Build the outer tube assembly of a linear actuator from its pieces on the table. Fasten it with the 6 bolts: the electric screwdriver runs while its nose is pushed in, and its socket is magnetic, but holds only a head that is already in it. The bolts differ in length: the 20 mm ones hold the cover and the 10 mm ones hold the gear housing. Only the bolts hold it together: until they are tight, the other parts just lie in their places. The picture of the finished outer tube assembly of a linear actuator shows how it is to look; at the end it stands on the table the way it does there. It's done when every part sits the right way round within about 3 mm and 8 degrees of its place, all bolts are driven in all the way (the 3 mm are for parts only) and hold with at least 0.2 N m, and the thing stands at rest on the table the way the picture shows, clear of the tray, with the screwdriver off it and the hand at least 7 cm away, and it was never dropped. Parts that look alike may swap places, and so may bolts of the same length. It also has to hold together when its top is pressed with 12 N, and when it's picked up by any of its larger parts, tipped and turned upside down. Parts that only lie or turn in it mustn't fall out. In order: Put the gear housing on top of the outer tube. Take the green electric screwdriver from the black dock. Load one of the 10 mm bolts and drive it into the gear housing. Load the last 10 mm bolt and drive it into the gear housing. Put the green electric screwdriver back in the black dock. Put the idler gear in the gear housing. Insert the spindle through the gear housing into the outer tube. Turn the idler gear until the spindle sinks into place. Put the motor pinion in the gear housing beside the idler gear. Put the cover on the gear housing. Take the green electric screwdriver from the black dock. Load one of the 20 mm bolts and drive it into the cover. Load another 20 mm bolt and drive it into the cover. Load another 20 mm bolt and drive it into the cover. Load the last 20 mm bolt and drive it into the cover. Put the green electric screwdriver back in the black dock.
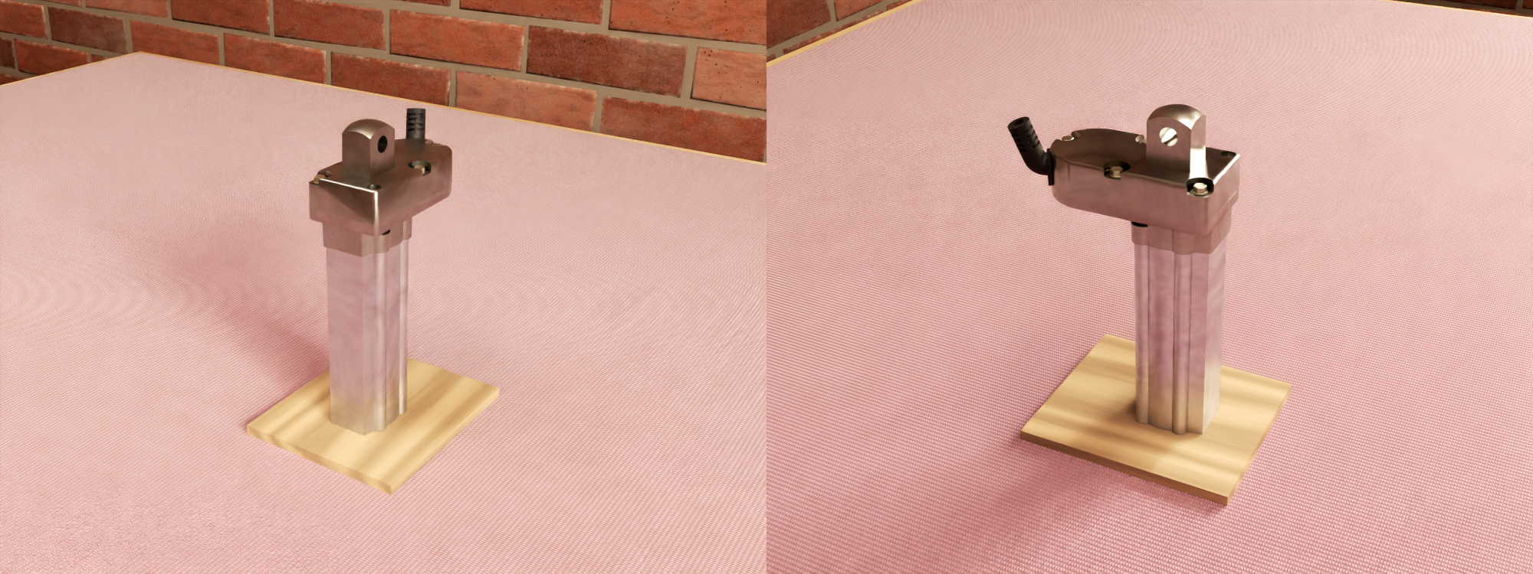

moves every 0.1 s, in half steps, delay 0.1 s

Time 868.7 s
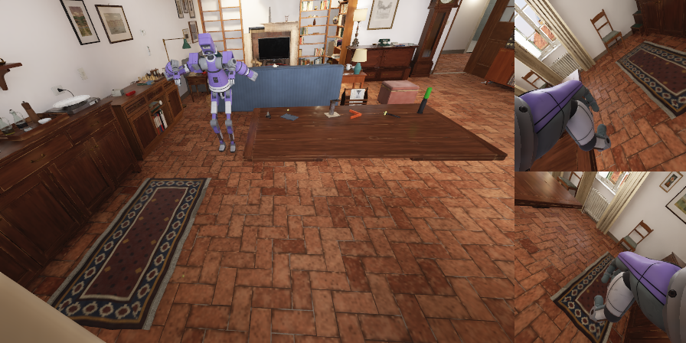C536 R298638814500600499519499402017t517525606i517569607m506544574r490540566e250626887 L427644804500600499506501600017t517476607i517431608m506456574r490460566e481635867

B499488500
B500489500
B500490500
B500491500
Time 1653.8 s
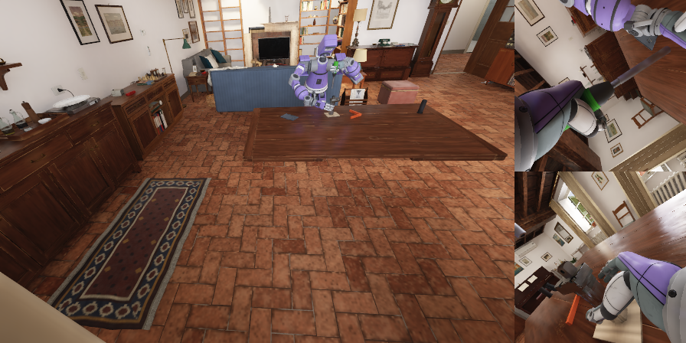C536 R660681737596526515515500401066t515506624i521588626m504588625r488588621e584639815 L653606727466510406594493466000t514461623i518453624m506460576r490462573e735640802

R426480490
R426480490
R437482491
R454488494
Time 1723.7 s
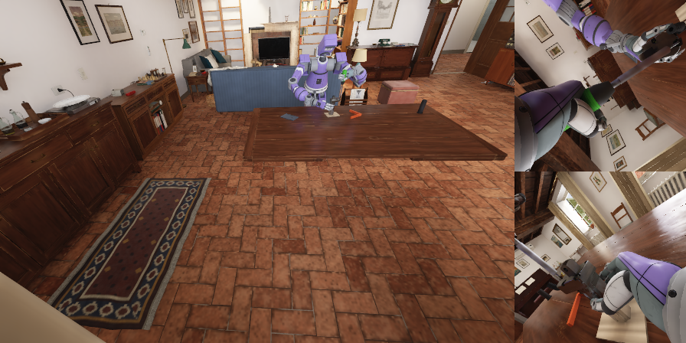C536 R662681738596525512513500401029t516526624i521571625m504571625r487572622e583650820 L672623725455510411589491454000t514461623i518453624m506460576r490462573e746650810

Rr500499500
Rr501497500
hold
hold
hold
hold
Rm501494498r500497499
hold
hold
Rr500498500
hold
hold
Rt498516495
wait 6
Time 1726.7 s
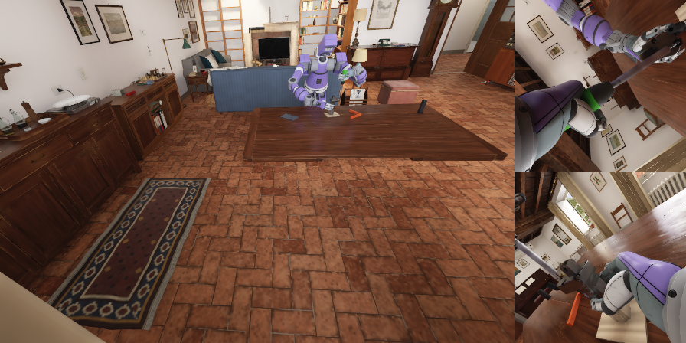C536 R662681738596525512513500401029t516526623i521571625m505571625r488572623e583650820 L672623725455510411589491454000t514461623i518453624m506460576r490462573e746650810

hold
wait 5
L500502500
Rm499494498
L502504499
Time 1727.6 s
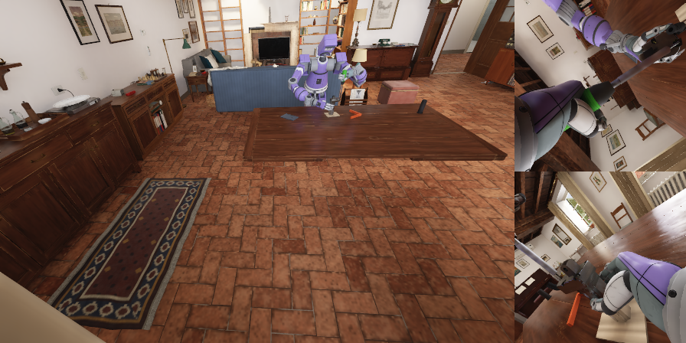C536 R662681738596525512513500401029t516526623i521571625m505571625r488572623e583650820 L671624725455510411589491454000t514461623i518453624m506460576r490462573e746650810

Rt499516496
L501504497
L500502500
L500502500
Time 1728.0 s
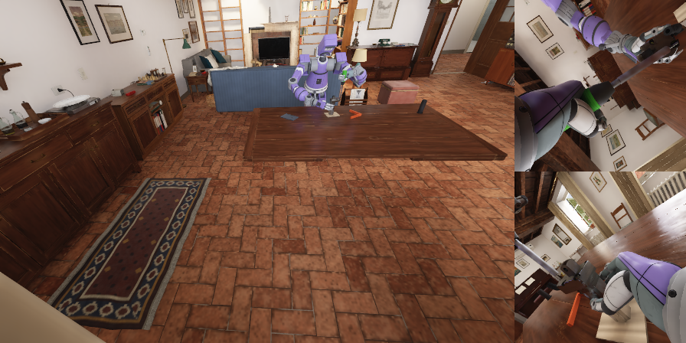C536 R662681738596526512513500401030t516526624i521571625m504571625r488572623e583650820 L672624725455510411589491454000t514461623i518453624m506460576r490462573e746650810

L500502500
L500504500
L500506500
L500506500
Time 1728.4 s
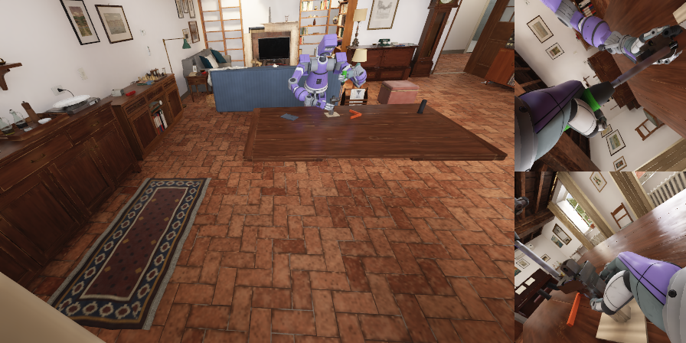C536 R662681738596525512513500401030t516526624i521571625m504571625r488572623e583650820 L672625725455510411589491454000t514461623i518453624m506460576r490462573e746651810

L500506500
Rt498516495 L500506500
hold
hold
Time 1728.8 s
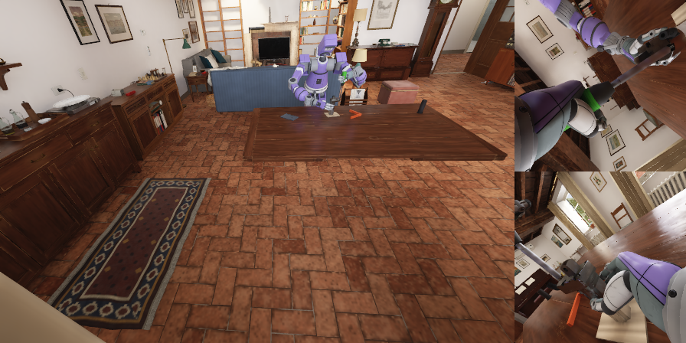C536 R662681738596525512513500401030t516526624i521571625m504571625r488572623e583650820 L672626725455510411589491454000t514461623i518453624m506460576r490462573e746652811

L499500498
hold
hold
hold
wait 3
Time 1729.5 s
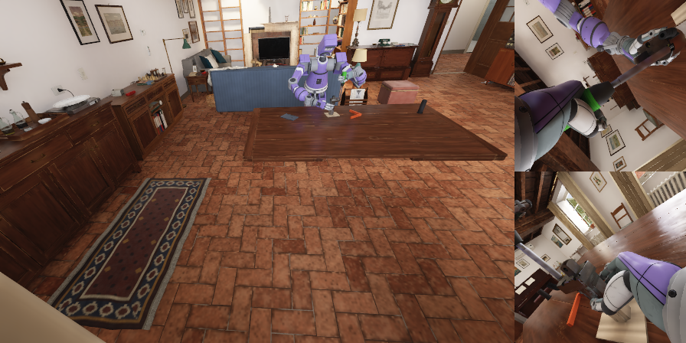C536 R662681738596525512513500401029t516526623i521571625m504571625r488572623e583650820 L672627725455510411589491454000t514461623i518453624m506460576r490462573e746652811

hold
Rm501494498
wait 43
L500500500
Rm499495498
L500502500
Rt499517495
hold
L501500497
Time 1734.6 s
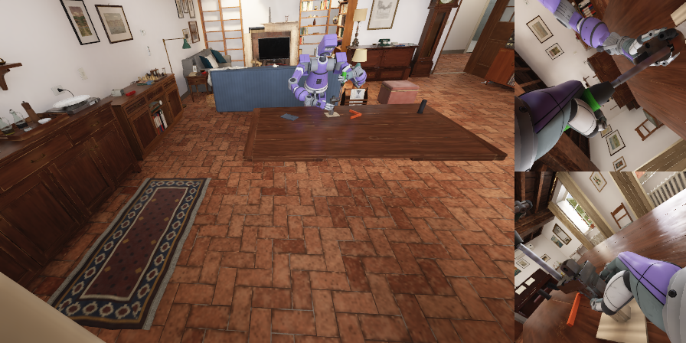C536 R662681738596525512513500401030t516526623i521571625m504571625r488572623e583650820 L672627725455510411589491454000t514461623i518453624m506460576r490462573e746652811

L502500499
hold
L501502502
L499502503
L498502501
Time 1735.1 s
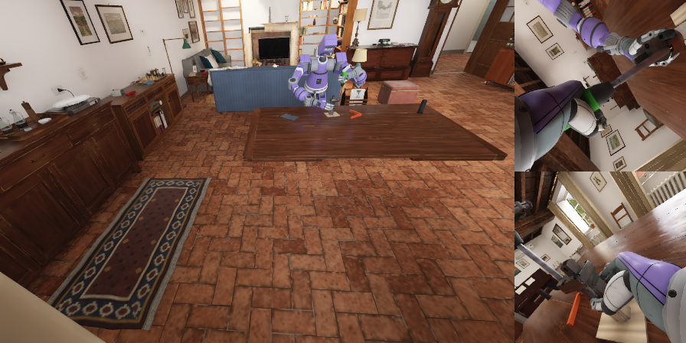C536 R662681738596525512513500401030t516526623i521571625m504571625r488572623e583650820 L672627725455510411589491454000t514461623i518453624m506460576r490462573e746652811

L497502499
L496502497
hold
L498500496
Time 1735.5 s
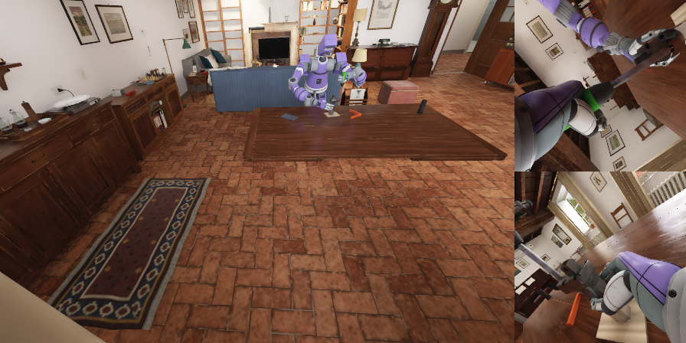C536 R662681738596526512513500401030t516526623i521571625m504571625r488572623e583650820 L671627725455511411589491454000t514461623i518453624m506460576r490461573e746652811

L500500496
Rt498516495 L503500496
L505498497
L504498500
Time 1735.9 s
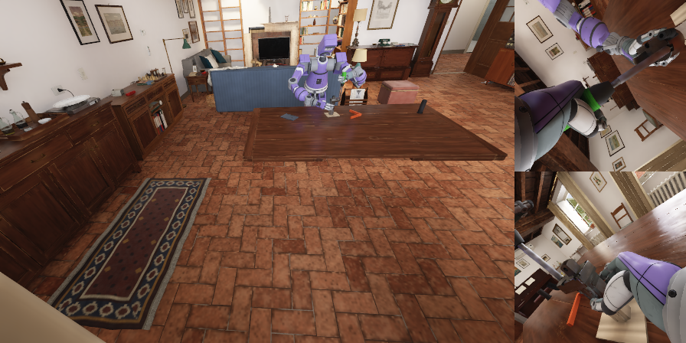C536 R662681738596525512513500401029t516526623i521571625m504571625r488572623e583650820 L671627724455511411588491454000t514461623i518453624m506460576r490461573e746652811

L504500503
L502500504
L499500503
L496500502
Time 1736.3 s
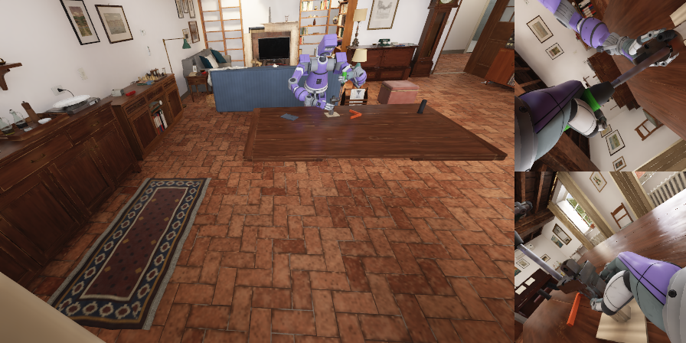C536 R662681738596525512513500401030t516526623i521571625m504571624r488572623e583650820 L672627725455510411589491454000t514461623i518453624m506460576r490461573e746652811

L496500502
L496500500
L496500497
hold
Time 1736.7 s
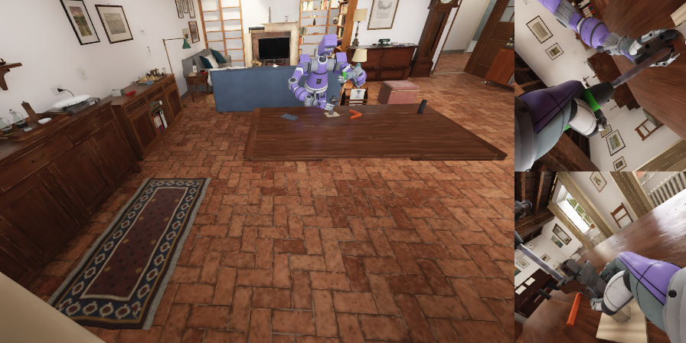C536 R662681738596525512513500401030t516526623i521571625m504571624r488572623e583650820 L671627725455510411589491454000t514461623i518453624m506460576r490461573e746652811

L503500496
Rm501495499
L502500499
hold
hold
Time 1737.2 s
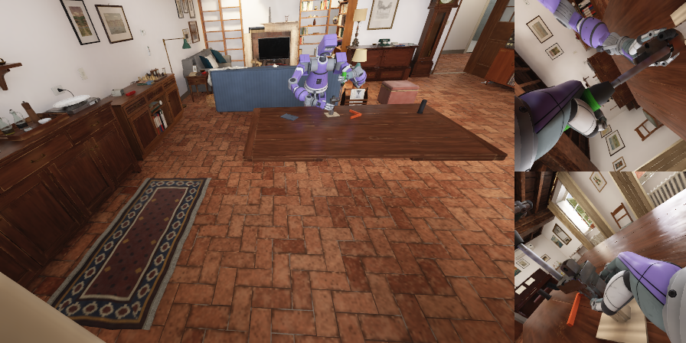C536 R662681738596525512513500401030t516526623i521571625m505571625r488572623e583650820 L671627725455511411589491454000t514461623i518453624m506460576r490461573e746652811

Le450540498
hold
Rr500497499
hold
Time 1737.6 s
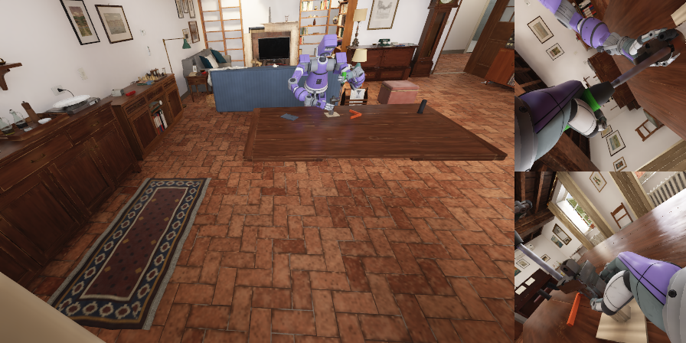C536 R662681738596525512513500401030t516526623i521571625m505571625r488572623e582650820 L671627725455510411588491454000t514461623i518453624m506460576r490461573e740657811

hold
Rr500498500 L499502498
L499506498
L500508500
L500510500
Rr500497499
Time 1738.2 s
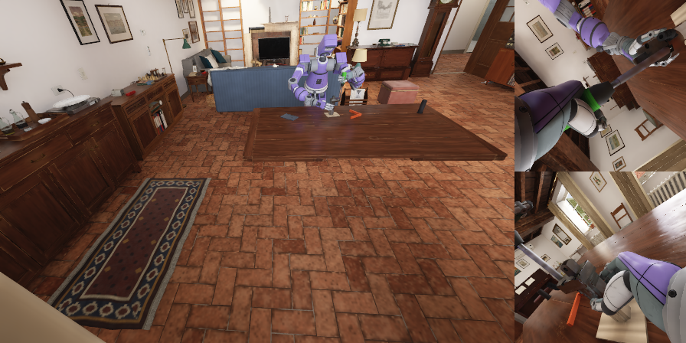C536 R662681738596526512513500401030t516526623i521571625m505571625r488572623e582650820 L672627725455511411589491454000t514461623i518453624m506460576r490461573e740657811

hold
L499508498
Rr500498500 L499510498
hold
hold
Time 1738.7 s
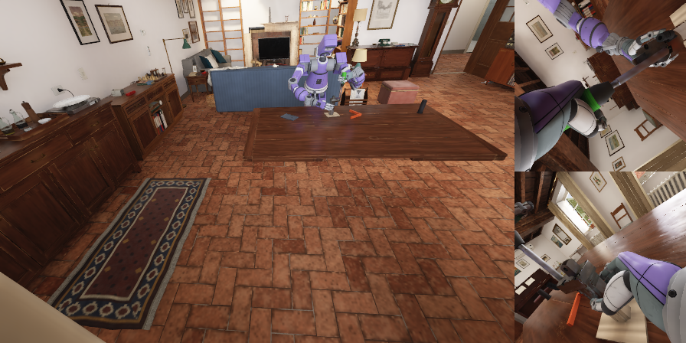C536 R662681738596526512513500401030t516526623i521571625m505571625r488572622e582650820 L672628725455511411589491454000t514461623i518453624m506460576r490461573e740657811

hold
Rr500497499
hold
L500510500
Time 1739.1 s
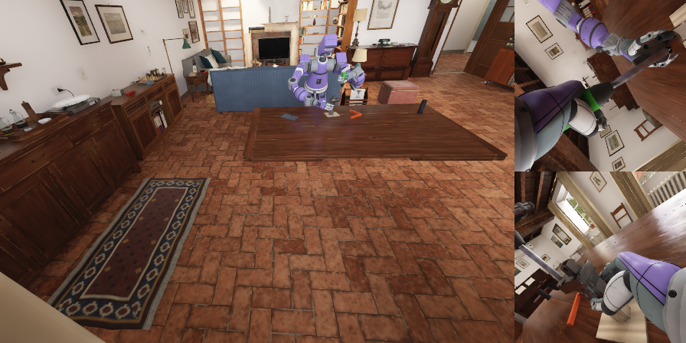C536 R662681738596525512513500401030t516526623i521571625m505571625r488572623e582650820 L671628725455511411589491454000t514461623i518453624m506460576r490461573e740657811

Rr500498500
hold
L501508497
hold
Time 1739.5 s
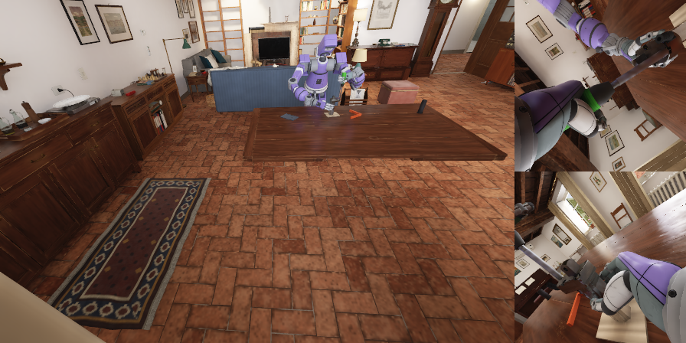C536 R662681738596526512513500401030t516526623i521571625m505571625r488572623e582650820 L672628725455511411589491454000t514461623i518453624m506460576r490461573e740658811

Rr500497499
hold
hold
Rr500498500 L499510498
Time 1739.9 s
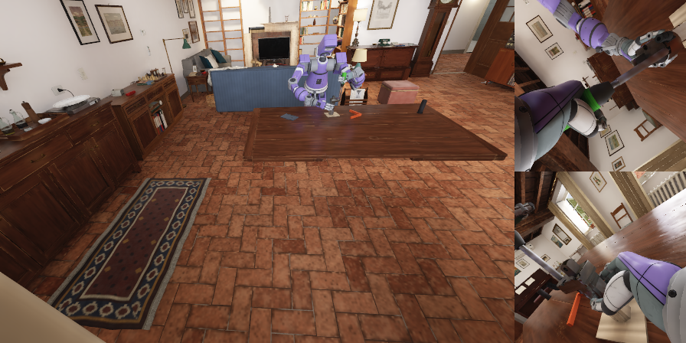C536 R662681738596525512513500401030t516526623i521571625m505571625r487572622e582650820 L672628725455511411589491454000t514461623i518453624m506460576r490461573e740658811

hold
L500508500
Rr500497499
L499508498
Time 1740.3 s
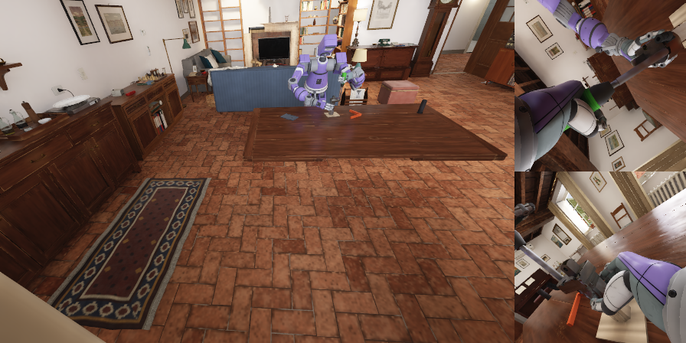C536 R662681738596525512513500401030t516526623i521571625m505571625r487572623e582650820 L672628725455511411589491454000t514461623i518453624m506460576r490461573e740658811

Rm499494499 L499510498
Rr500498500
Li505524487
hold
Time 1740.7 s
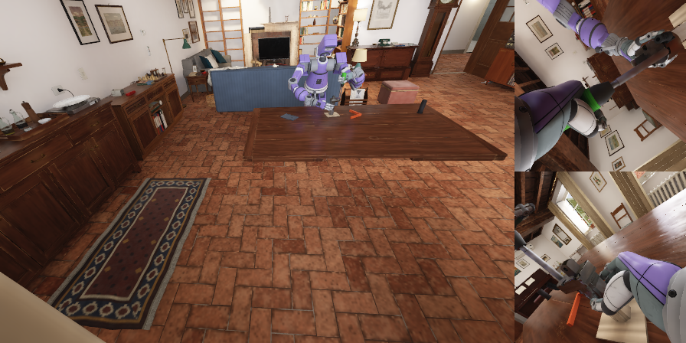C536 R662681738596525512513500401029t516526623i521571625m504571625r487572622e582650820 L672629725455511411589491454000t514461623i518453624m506460576r490461573e740658811

hold
Rr500497499
hold
L500510500
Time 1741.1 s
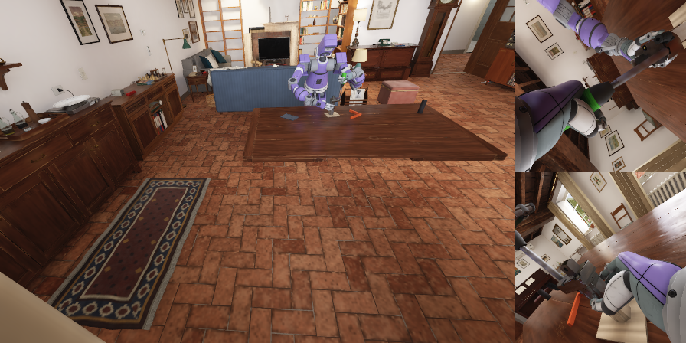C536 R662681738596526512513500401029t516526623i521571625m504571625r487572623e582650820 L672629725455511411589491454000t514460623i517452624m506460576r490461573e740658811

hold
Rr501498500 Li505525486
L499508498
hold
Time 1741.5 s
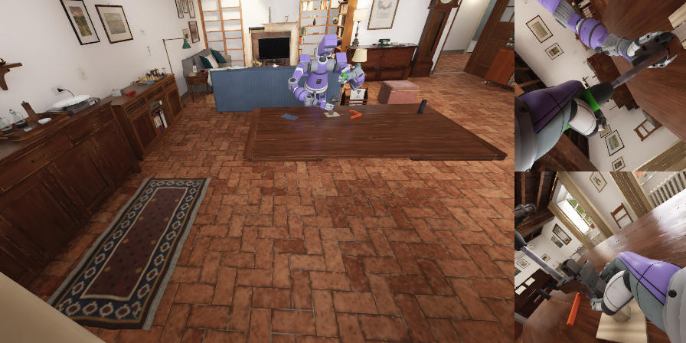C536 R662681738596526512513500401029t516526623i521571625m504571625r487572622e582650820 L672629725455511411589491454000t514460623i517452624m506460576r490461573e740658811

hold
hold
L499510498
hold
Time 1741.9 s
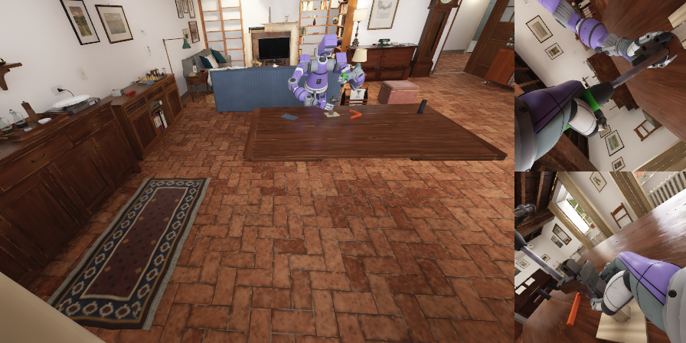C536 R662681738596526512513500401029t516526623i521571625m504571625r488572623e582650820 L672629725455511411589491454000t514461623i518453624m506460576r490461573e740658811

hold
L500508500
hold
Rm501494498
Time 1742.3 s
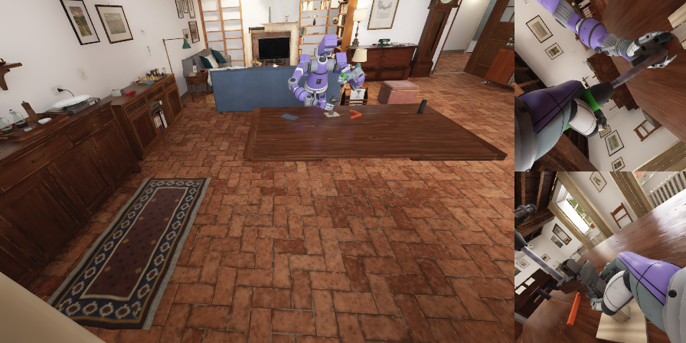C536 R662681738596526512513500401029t516526623i521571625m504571625r488572623e582650820 L672629725455511411589491454000t514461623i518453624m506460576r490461573e740658811

hold
hold
hold
L499510498
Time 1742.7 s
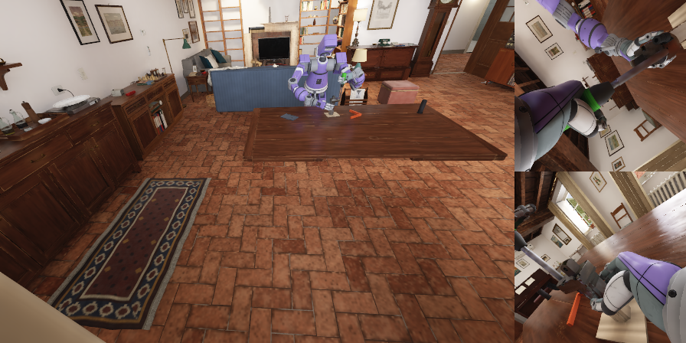C536 R662681738596526512513500401029t516526623i521571625m505571625r488572623e582650820 L672629725455511411589491454000t514461623i518453624m506460576r490461573e740658811

hold
hold
hold
hold
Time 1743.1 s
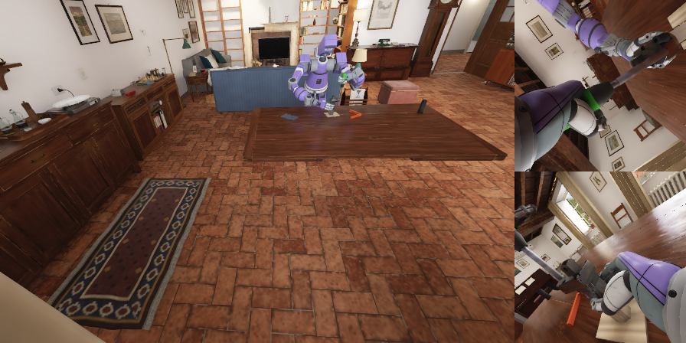C536 R662681738596526512513500401029t516526623i521571625m505571625r488572623e582650820 L672630725455511411589491454000t514461623i518453624m506460576r490461573e740658811

hold
hold
Rt498516496
L500508500
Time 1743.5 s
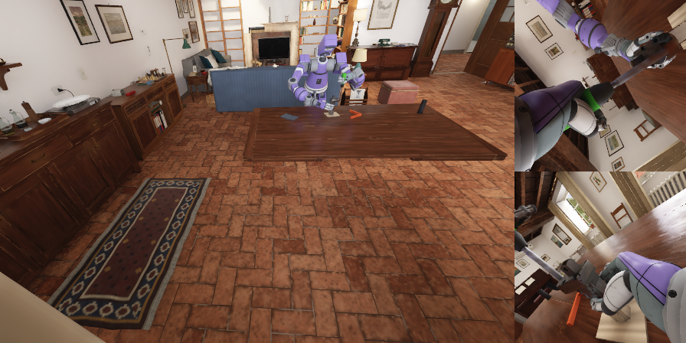C536 R662681738596526512513500401029t516526623i521571625m505571625r488572623e582650820 L672630725455511411589491454000t514461623i518453624m506460576r490461573e740658811

hold
hold
Lm501499495
L499510498
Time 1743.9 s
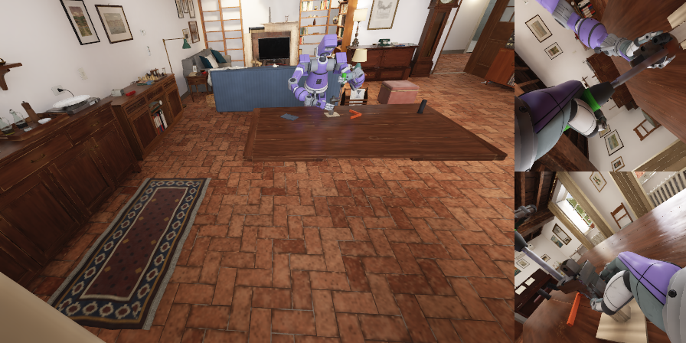C536 R662681738596526512513500401030t516526624i521571625m505571625r488572623e582650820 L672630725456511411589491455000t514461623i518453624m506460576r490461573e740658811

hold
Rr499497500
L500508500
hold
Rr500496499
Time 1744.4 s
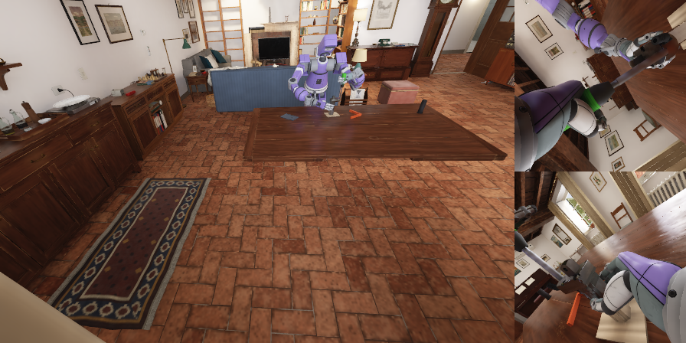C536 R662681738596526512513500401030t516526624i521571625m505571625r487572623e582650820 L672630725455511411589491454000t514461623i518453624m506460576r490461573e740658811

hold
hold
Le471522505
hold
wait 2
